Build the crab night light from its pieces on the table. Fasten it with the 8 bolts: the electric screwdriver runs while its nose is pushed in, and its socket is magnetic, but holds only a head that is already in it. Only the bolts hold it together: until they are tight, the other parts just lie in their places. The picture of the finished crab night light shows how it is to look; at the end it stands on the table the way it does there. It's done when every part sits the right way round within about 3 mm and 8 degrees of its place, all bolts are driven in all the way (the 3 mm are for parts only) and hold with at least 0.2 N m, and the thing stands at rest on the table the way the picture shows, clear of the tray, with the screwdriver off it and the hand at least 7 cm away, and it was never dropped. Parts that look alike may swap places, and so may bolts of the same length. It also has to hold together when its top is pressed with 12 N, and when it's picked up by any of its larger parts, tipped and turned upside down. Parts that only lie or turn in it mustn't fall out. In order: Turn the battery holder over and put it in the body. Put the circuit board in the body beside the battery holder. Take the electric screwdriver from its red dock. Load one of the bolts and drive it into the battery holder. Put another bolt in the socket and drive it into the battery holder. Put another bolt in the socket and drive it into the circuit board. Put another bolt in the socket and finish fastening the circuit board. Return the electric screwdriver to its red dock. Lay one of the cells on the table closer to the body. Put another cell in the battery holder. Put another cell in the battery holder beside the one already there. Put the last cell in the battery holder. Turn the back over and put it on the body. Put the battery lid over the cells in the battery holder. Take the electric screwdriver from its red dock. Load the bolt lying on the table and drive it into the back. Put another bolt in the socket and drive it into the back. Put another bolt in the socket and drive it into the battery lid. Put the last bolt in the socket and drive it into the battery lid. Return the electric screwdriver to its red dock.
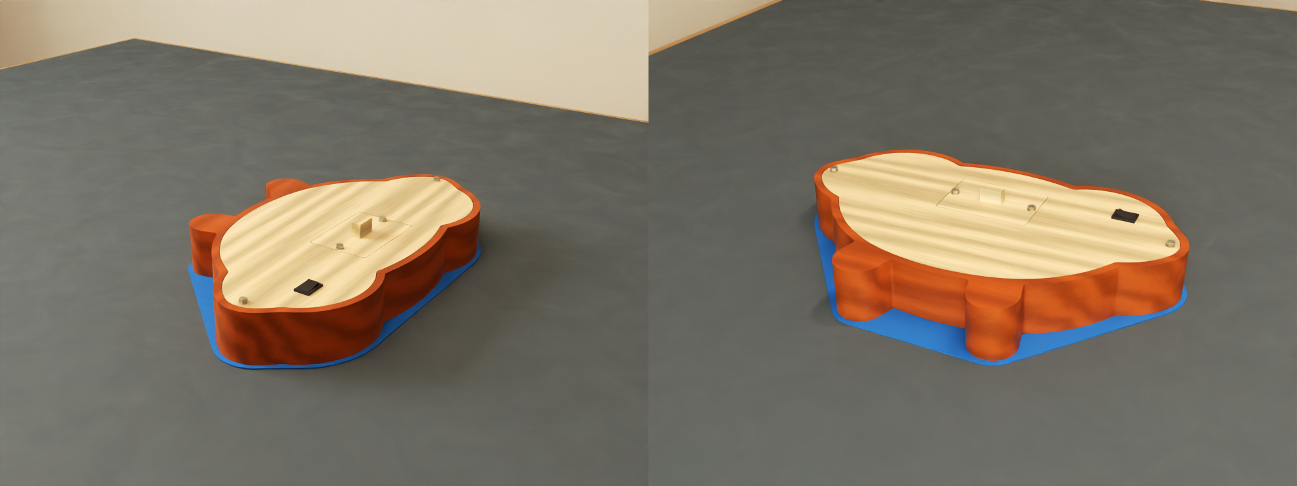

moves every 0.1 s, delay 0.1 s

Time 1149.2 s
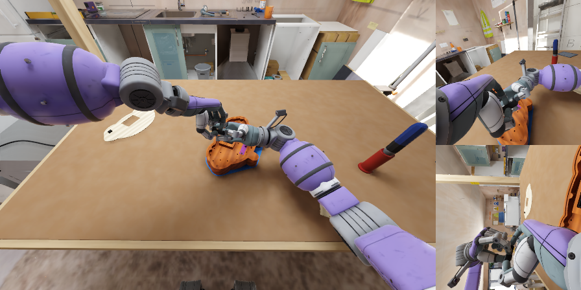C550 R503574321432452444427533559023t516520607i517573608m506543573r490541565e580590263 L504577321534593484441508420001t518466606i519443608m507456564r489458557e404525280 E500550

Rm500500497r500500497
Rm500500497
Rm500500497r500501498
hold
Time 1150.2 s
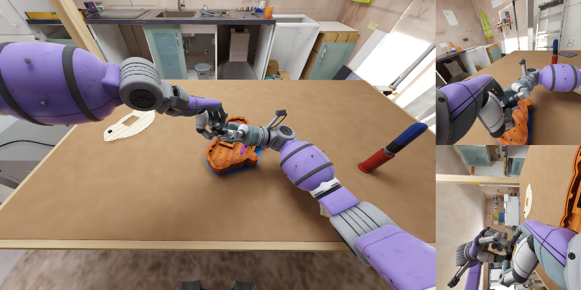C550 R503574321432452444427533559024t517520606i516573608m506544566r490542559e580590263 L504577321534593484441508420002t518466606i518443608m507456564r489458557e404525280 E500550

Lt500502500i500497500
Ri501495498 Lt500503500i500497500
Lt500503500i500497500
Lt500501500i499497500m500501504r500501504
Lm500500506r500501505
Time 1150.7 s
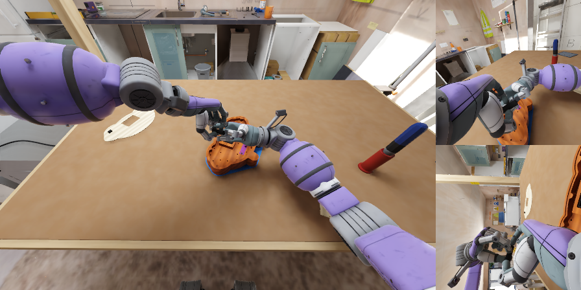C550 R503574321432452444427533559024t517520607i517573608m506544566r490542559e580590263 L504577321534593484441508420008t518470606i518439608m507456564r489458557e404525280 E500550

Lm500501507r500501505
Rt499503499 Lm500500506r501501505
hold
Lr500501503
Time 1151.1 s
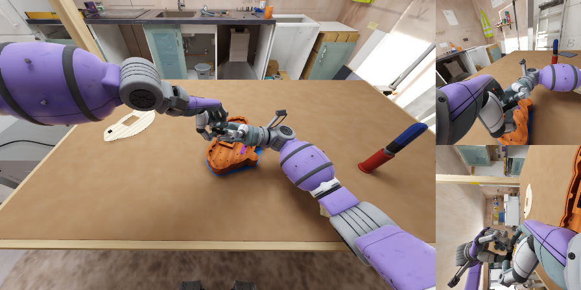C550 R503574321432452444427533559024t516520607i517573608m506544566r490542559e580590263 L504577321534593484441508420008t518469607i518437608m507457572r490459564e404525280 E500550

Lm500500501
Lr500500501
Rt500503499
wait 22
R501503500 L499497500
R503509499 L497492501
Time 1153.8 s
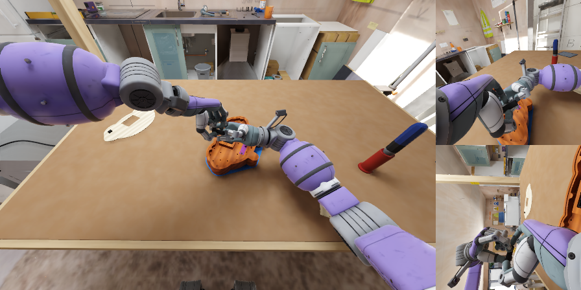C550 R503574321432452444427533559024t516520607i517573608m506544566r490542559e580590263 L504577321534593484441508420008t518469607i518437608m507457574r490460566e404525280 E500550

R504513498500500499500 L494486503
R505512499501501496500 L492478505e496487495
R504509502503502492500 L488474505500499501500
R504506506505502488500 L481477504500495502500
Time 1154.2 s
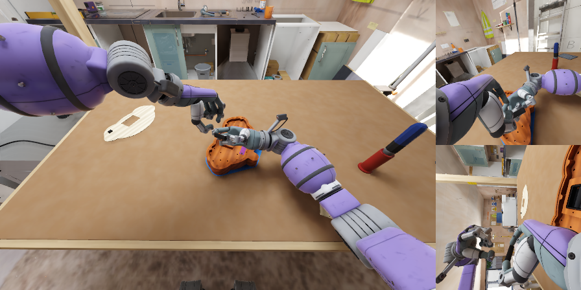C550 R505579321430456444429536561024t516520607i517573608m506544566r490542559e581590262 L501569323534593484441508419008t518469607i518437608m507457574r490460566e403522278 E500550

R503504508505503485500 L473483502500491504500
R503503510506504483500 L466489500499487505500
R503503509506504483500 L461494499499484506500
R504503509506504483500 L459496499500483507500e483493477
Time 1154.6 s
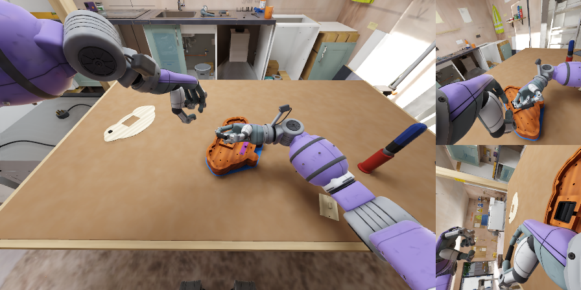C550 R506582325420478445441545567024t516520607i517573608m506544566r490542559e586585264 L488563323530595489455504411008t518469607i518437608m507457574r490460566e397518272 E500550

R504504509506504483500e516483509 L460495499500483508500
R504503510506504483500 L461495500499483508500
R503504509506504483500 L461496500499483507500
R502503509506503483500 L460494500500483507500e490496482
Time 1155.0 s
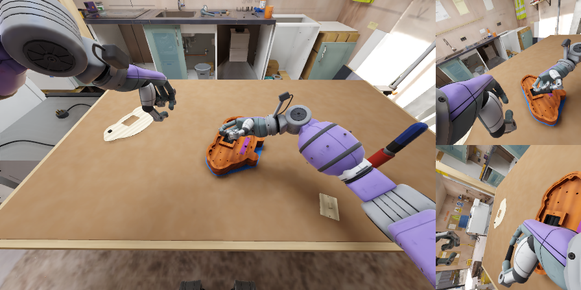C550 R507584329414503449458552574024t516520607i517573608m506544566r490542559e593578267 L470561323522597495479500402008t518469607i518437608m507457574r490460566e390516262 E500550

R501504509506503482500 L459495499499483508500
R502503509506504482500 L460495500499483508500
R502504509506504483500 L459496500499483508500
R501504508506504483500 L459495500500483507500
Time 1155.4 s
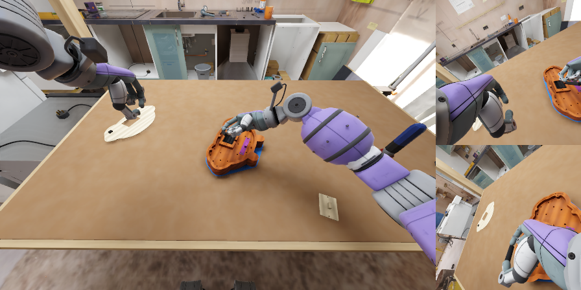C550 R508587333416530455476553581024t516520607i517573608m506544566r490542559e596571271 L452559323512599499504498400008t518469607i518437608m507457574r490460566e386516255 E500550

R500504508506504483500 L460495499500484507500
R501504509506504483500 L462494499500485507500
R501504509506503483500 L468495500499487506500e498498492
R500504509507503482500e495487514 L477497500499491505500
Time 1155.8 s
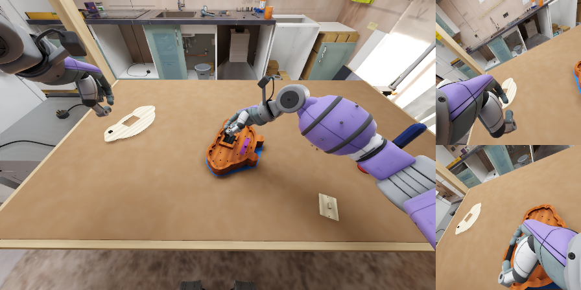C550 R509590337424554463494550587024t516520607i517573608m506544566r490542559e596565276 L435557323503600500528500404008t518469607i518437608m507457574r490460566e383517249 E500550

R500503509506504483500 L487498500500495503500
R500502510506504483500
R500507508506504482500
R500504509507504482500 L500500500
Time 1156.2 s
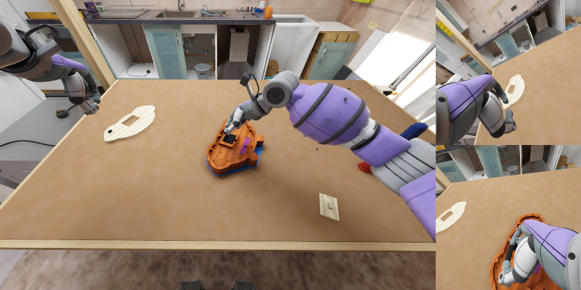C550 R509592341440575473510541591024t516520607i517573608m506544566r490542559e593560281 L430556323500600500534500406008t518469607i518437608m507457574r490460566e383516247 E500550

R499504508506503483500
R500504508506503483500 L500500500500499500500
R500505508506504483500
R499506509506504483500
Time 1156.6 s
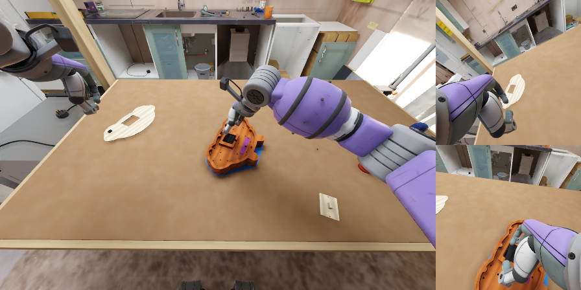C550 R510594345460590484524527593024t516520607i517573608m506544566r490542559e587556287 L430556323500600500535500406008t518469607i518437608m507457574r490460566e383515247 E500550

R499506509506504483500
R499506509506504483500
R499506508506504483500e478492511
R499507508506503483500
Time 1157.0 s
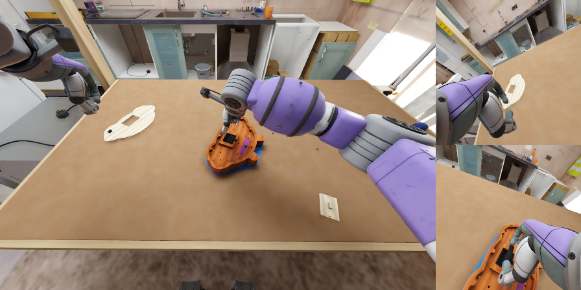C550 R511597350483598494535512593024t516520607i517573608m506544566r490542559e578554291 L430556323500600500535500406008t518469607i518437608m507457574r490460566e383515247 E500550

R499507508505503485500
R499507506504503488500
R500508503503502492500
R500510501
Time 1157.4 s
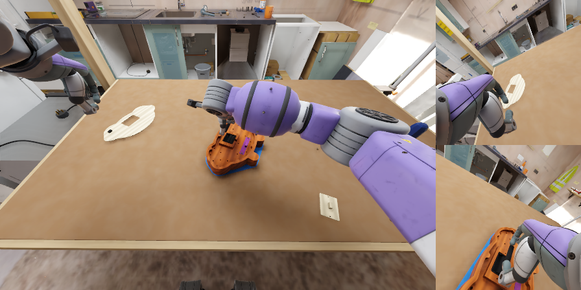C550 R511600353502600501540498592024t516520607i517573608m506544566r490542559e568552295 L430556323500600500535500406008t518469607i518437608m507457574r490460566e383515247 E500550

R500509500i500496499
hold
R500501500
hold
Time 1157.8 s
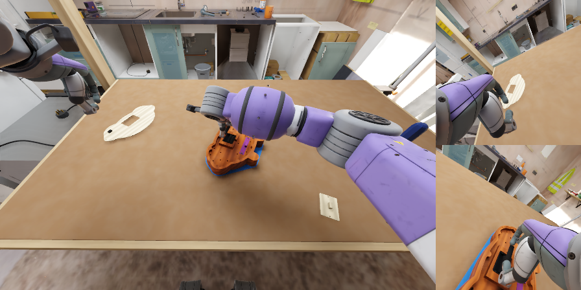C550 R511603353505600502540496592024t516520607i516573608m506544566r490542559e567553295 L430556323500600500535500406008t518469607i518437608m507457574r490460566e383515247 E500550

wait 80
Ri501496499
hold
hold
hold
hold
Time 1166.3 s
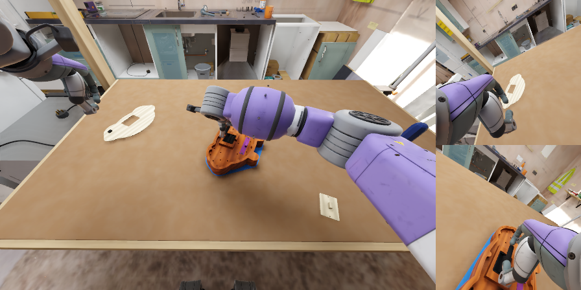C550 R512603353505600502540496592024t516520607i517573608m506544566r490542559e567553295 L430556323500600500535500406008t518469607i518437608m507457574r490460566e383515247 E500550

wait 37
Ri500496499
Rt501503499
hold
hold
Rt500503499
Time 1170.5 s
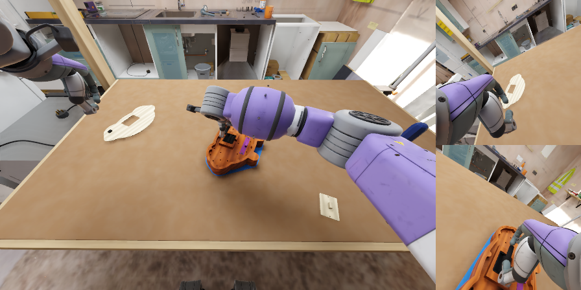C550 R512603353505600502540496592024t517520607i516573608m506544566r490542559e567553295 L430556323500600500535500406008t518469607i518437608m507457574r490460566e383515247 E500550

hold
hold
hold
Rt499503499
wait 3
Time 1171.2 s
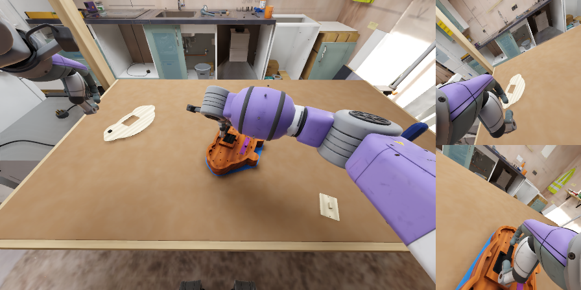C550 R512603353505600502540496592024t516520607i516573608m506544566r490542559e567553295 L430556323500600500535500406008t518469607i518437608m507457574r490460566e383515247 E500550

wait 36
Rt499503499
hold
hold
hold
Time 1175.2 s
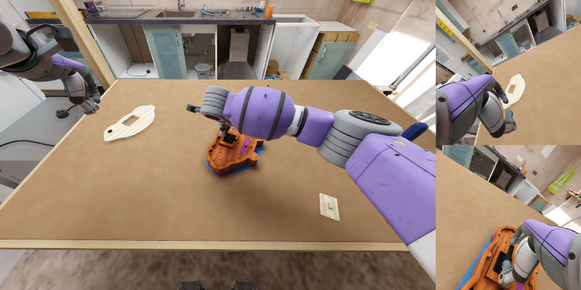C550 R512603353505600502540496592024t516520607i516573608m506544566r490542559e567553295 L430556323500600500535500406008t518469607i518437608m507457574r490460566e383515247 E500550

hold
hold
hold
hold
hold
Rt500503499
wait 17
R500501500
R500506500500499500500
R500512500500499501500
R501517499500499502500
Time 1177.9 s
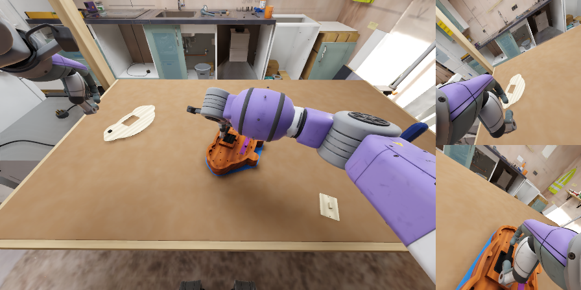C550 R511605353505600502539496592024t516520607i516573608m506544566r490542559e567554294 L430556323500600500535500406008t518469607i518437608m507457574r490460566e383515247 E500550

R500518499499499502500
R500514500e501503498
R500510500500499501500
R501506500
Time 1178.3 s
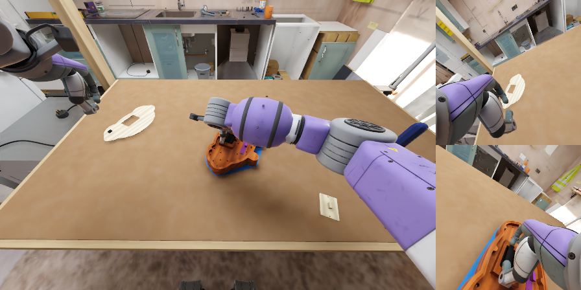C550 R511611353503600501538498592024t516520607i516573608m506544566r490542559e567557293 L430556323500600500535500406008t518469607i518437608m507457574r490460566e383515247 E500550

R501506500
R500504500
R499503500
R500502500i501495498
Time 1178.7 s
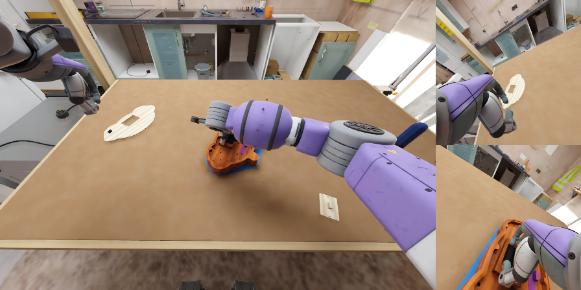C550 R512614353502600501538498593024t516520607i516573608m506544566r490542559e568558293 L430556323500600500535500406008t518469607i518437608m507457574r490460566e383515247 E500550

R500502500t501503499
hold
R500501500
Rt500503499
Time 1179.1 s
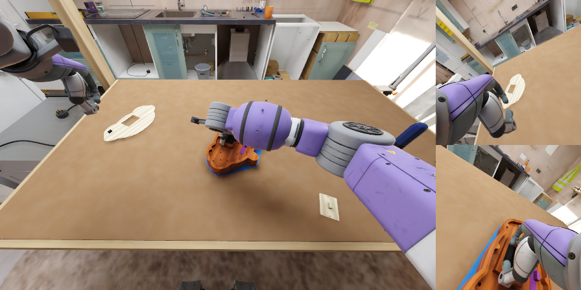C550 R512614353502600501538498593024t516520607i517573608m506544566r490542559e568558293 L430556323500600500535500406008t518469607i518437608m507457574r490460566e383515247 E500550

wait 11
Rt500502499i501496499
Rt500501500i500498500
Rt500499500i500501500
hold
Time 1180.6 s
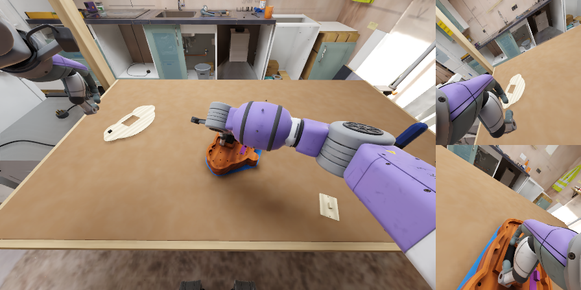C550 R512614353502600501538498593024t516520606i517573608m506544566r490542559e568558293 L430556323500600500535500406008t518469607i518437608m507457574r490460566e383515247 E500550

Rt499498500i500502500
Rt499497500i499503500
Rt499495501i499506500
Rt499495502i499506500
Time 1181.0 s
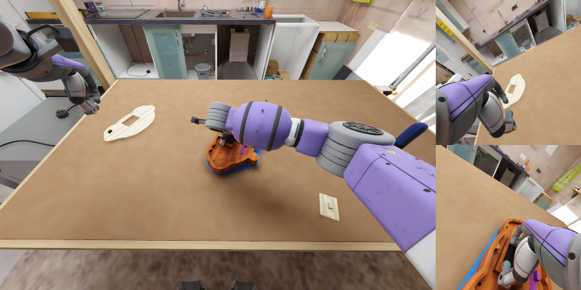C550 R512614353502600501538498593026t516519606i517574608m506544566r490542559e568558293 L430556323500600500535500406008t518469607i518437608m507457574r490460566e383515247 E500550

Rt500495502i500505500
Rt500495501i500501500
Ri500499500
hold
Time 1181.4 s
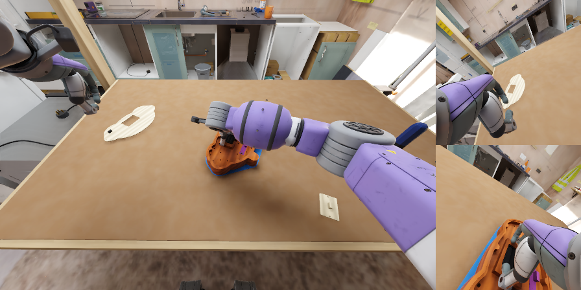C550 R512614353502600501538498593032t515515608i516580608m506544566r490542559e568558293 L430556323500600500535500406008t518469607i518437608m507457574r490460566e383515247 E500550

hold
hold
Rt501496500
hold
hold
hold
Rt501496500
hold
hold
Rt501495500
hold
hold
Rt501496500
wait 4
Rt501497500
hold
hold
Rt501502499i500497500m500499508r500498507
R500501498499501500500t501509499i501492500
R502499498498503501500t502512499i502489500
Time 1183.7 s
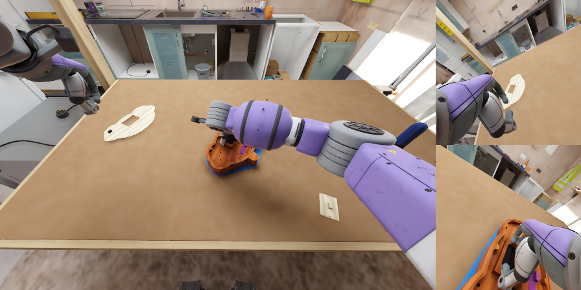C550 R512614353502600501538499593030t516515607i516577608m506543570r490540563e568558293 L430556323500600500535500406008t518469607i518437608m507457574r490460566e383515247 E500550

R503499499i501488500
R503500499t501508499i501489500
Ri500495500
Rt500504500i501496500
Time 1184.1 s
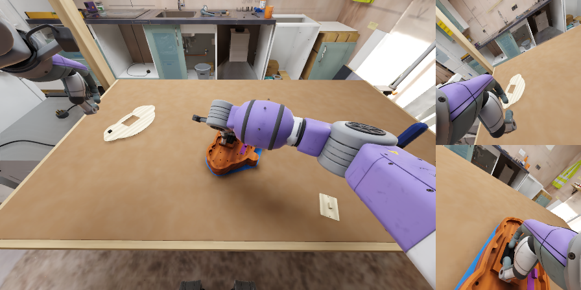C550 R513614352501600499540500592011t517528607i518563608m506543574r490540566e568558293 L430556323500600500535500406008t518469607i518437608m507457574r490460566e383515247 E500550

Rt500503500i500499499
R500500500t500498499i501494498m500500499r500501499
R500501500t500505496i501490495m500500497r500500497
R500502500t501510494i503486493
